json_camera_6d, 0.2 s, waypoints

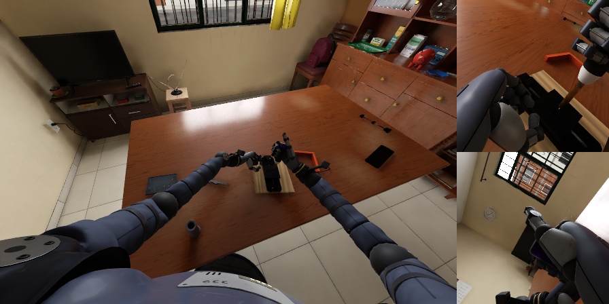R 178 -15 647, -96 -22 -16, 10 -82 56, 0, tips 64 96 78, 21 40 82, 5 37 78, -11 34 72, -28 41 72. L 169 78 780, 75 63 22, -41 70 -58, 3, tips 17 -34 106, 18 -60 108, 6 -43 74, -10 -41 66, -21 -39 60. Base. Head 9 50. Camera 695, 0 -64 -77
{"right": {"position": [0.178, -0.015, 0.647], "rotation": [0.253, -0.524, -0.813, 0.095, -0.823, 0.560], "gripper": 0.000, "thumb": [0.064, 0.096, 0.078], "index": [0.021, 0.040, 0.082], "middle": [0.005, 0.037, 0.078], "ring": [-0.011, 0.034, 0.072], "little": [-0.028, 0.041, 0.072]}, "left": {"position": [0.169, 0.078, 0.780], "rotation": [0.520, -0.345, -0.781, -0.412, 0.700, -0.584], "gripper": 0.003, "thumb": [0.017, -0.034, 0.106], "index": [0.018, -0.060, 0.108], "middle": [0.006, -0.043, 0.074], "ring": [-0.010, -0.041, 0.066], "little": [-0.021, -0.039, 0.060]}, "base": [0.000, 0.000, 0.000], "head": [0.163, 0.873]}

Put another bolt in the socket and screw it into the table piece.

{"right": {"position": [0.179, -0.014, 0.647], "rotation": [0.262, -0.521, -0.812, 0.088, -0.825, 0.558], "gripper": 0.000, "thumb": [0.064, 0.095, 0.080], "index": [0.022, 0.040, 0.077], "middle": [0.005, 0.039, 0.072], "ring": [-0.011, 0.036, 0.067], "little": [-0.028, 0.041, 0.071]}, "left": {"position": [0.169, 0.078, 0.780], "rotation": [0.521, -0.346, -0.781, -0.421, 0.692, -0.587], "gripper": 0.002, "thumb": [0.018, -0.034, 0.106], "index": [0.018, -0.060, 0.108], "middle": [0.007, -0.044, 0.074], "ring": [-0.010, -0.041, 0.066], "little": [-0.021, -0.039, 0.060]}, "base": [0.000, 0.000, 0.000], "head": [0.161, 0.873]}
